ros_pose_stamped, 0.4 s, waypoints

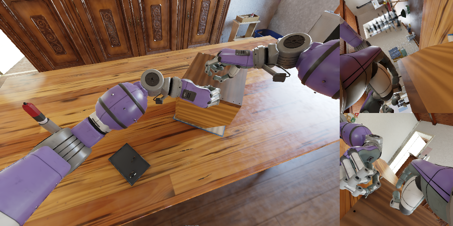R 557 -169 243, 19 45 -87, 30 82 49, 1, tips 18 35 107, 18 59 108, 6 43 74, -10 40 66. L 502 -177 220, 53 -82 -23, 84 55 0, 0, tips 18 -39 106, 19 -52 108, 6 -44 71, -10 -40 64. Base. Head -3 52. Camera 161 -3 548, 61 -3 -79, -4 -100 0
right_pose: {position: {x: 0.5572, y: -0.1693, z: 0.2431}, orientation: {x: 0.171, y: 0.953, z: 0.246, w: 0.056}}
right_gripper: {position: 0.0013}
right_thumb: {thumb_x: 0.0176, thumb_y: 0.0349, thumb_z: 0.1066}
right_index: {index_x: 0.0182, index_y: 0.0592, index_z: 0.1078}
right_middle: {middle_x: 0.0059, middle_y: 0.0432, middle_z: 0.0739}
right_ring: {ring_x: -0.0100, ring_y: 0.0399, ring_z: 0.0659}
left_pose: {position: {x: 0.5020, y: -0.1766, z: 0.2201}, orientation: {x: 0.372, y: 0.689, z: -0.296, w: 0.547}}
left_gripper: {position: 0.0000}
left_thumb: {thumb_x: 0.0176, thumb_y: -0.0388, thumb_z: 0.1062}
left_index: {index_x: 0.0191, index_y: -0.0517, index_z: 0.1080}
left_middle: {middle_x: 0.0062, middle_y: -0.0435, middle_z: 0.0712}
left_ring: {ring_x: -0.0103, ring_y: -0.0401, ring_z: 0.0636}
base: {forward: 0.0000, left: 0.0000, turn_left: 0.000}
head: {pan: -0.044, tilt: 0.908}

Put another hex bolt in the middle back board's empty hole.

right_pose: {position: {x: 0.5576, y: -0.1690, z: 0.2435}, orientation: {x: 0.171, y: 0.953, z: 0.246, w: 0.056}}
right_gripper: {position: 0.0015}
right_thumb: {thumb_x: 0.0177, thumb_y: 0.0354, thumb_z: 0.1057}
right_index: {index_x: 0.0188, index_y: 0.0596, index_z: 0.1078}
right_middle: {middle_x: 0.0062, middle_y: 0.0434, middle_z: 0.0737}
right_ring: {ring_x: -0.0100, ring_y: 0.0398, ring_z: 0.0659}
left_pose: {position: {x: 0.5021, y: -0.1766, z: 0.2179}, orientation: {x: 0.370, y: 0.691, z: -0.294, w: 0.548}}
left_gripper: {position: 0.0005}
left_thumb: {thumb_x: 0.0176, thumb_y: -0.0378, thumb_z: 0.1062}
left_index: {index_x: 0.0191, index_y: -0.0528, index_z: 0.1081}
left_middle: {middle_x: 0.0061, middle_y: -0.0438, middle_z: 0.0713}
left_ring: {ring_x: -0.0103, ring_y: -0.0401, ring_z: 0.0637}
base: {forward: 0.0000, left: 0.0004, turn_left: -0.001}
